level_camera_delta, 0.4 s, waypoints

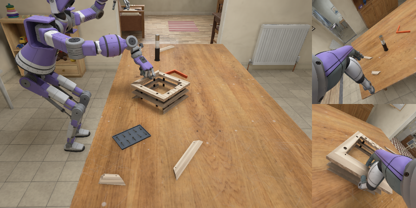R -49 548 1090, 1 100 5, 76 2 -65, 16, tips 17 26 106, 17 69 107, 6 45 62, -10 43 56. L -281 272 1779, 0 100 0, -100 0 -1, 96, tips 15 12 123, 21 -106 124, 4 -106 125, -13 -107 122. Base. Camera 638, 0 56 83, 100 -1 0

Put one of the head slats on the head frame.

R500501500500500500505t500495500i500504500m500500501r500500500 L500500500 B500500500
